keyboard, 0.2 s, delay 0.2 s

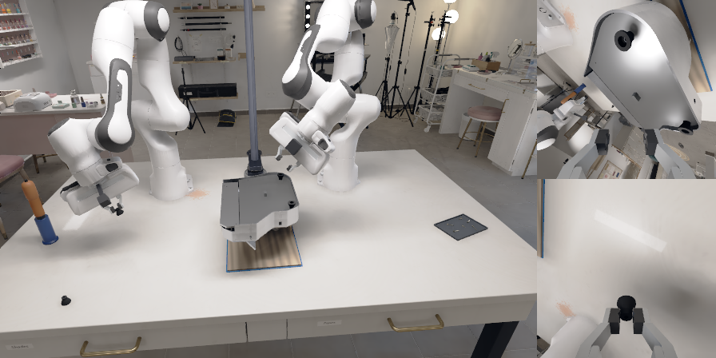R -482 546 857, 32 95 2, -84 30 -46, 13. L 44 430 918, -62 78 -4, 68 52 -52, 37. Camera 695, -1 47 88, 100 2 0

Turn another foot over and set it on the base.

R> d40 r17 s4 i2 e2 l7 x13 L> d4 r13 s25 i6 q4 j12 z6
